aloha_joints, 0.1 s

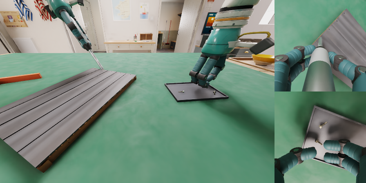R joints 105 75 -86 122 85 -76 -47, 441 -217 18, 3 -5 -100, -47 88 -5, 10, tips 0 -14 129, 12 13 131, -12 13 130. L joints 91 62 -45 76 -75 93 -125, 582 198 122, -12 -45 -88, -92 -28 27, 19, tips 0 20 145, 12 -16 147, -12 -16 146. Torso joints 373. Base. Camera 183 -1 155, 84 -1 -54, -1 -100 0
[1.592, 1.077, -0.785, 1.319, -1.302, 1.627, -2.176, 0.15, 0.000, 0.020, 0.145, 0.012, -0.016, 0.147, -0.012, -0.016, 0.146, 1.835, 1.314, -1.502, 2.133, 1.477, -1.326, -0.813, 0.08, 0.000, -0.014, 0.129, 0.012, 0.013, 0.131, -0.012, 0.013, 0.130, 0.373, 0.000, 0.000, 0.000]

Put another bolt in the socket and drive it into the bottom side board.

[1.584, 1.086, -0.763, 1.278, -1.265, 1.641, -2.219, 0.03, 0.000, -0.007, 0.132, 0.012, 0.008, 0.135, -0.012, 0.006, 0.137, 1.835, 1.315, -1.503, 2.134, 1.477, -1.326, -0.813, 0.08, 0.000, -0.015, 0.129, 0.012, 0.013, 0.131, -0.012, 0.013, 0.131, 0.373, 0.000, 0.000, 0.000]
